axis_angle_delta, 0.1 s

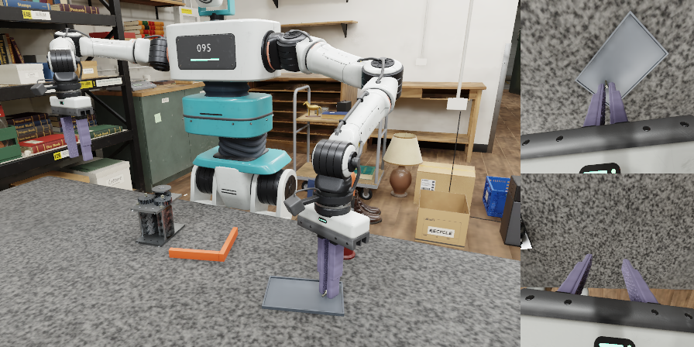R 391 -291 177, 0 0 -100, -11 -99 0, 60. L 479 484 15, 0 0 -100, -40 -92 0, 8. Base. Camera 1063 647 451, -84 -44 -32, -45 89 -3

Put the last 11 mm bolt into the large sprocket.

right position: 0.0 0.0 0.0; gripper: 6.0
left position: 0.0 0.0 0.4; gripper: 0.0
base: 0.0 0.0 0.0
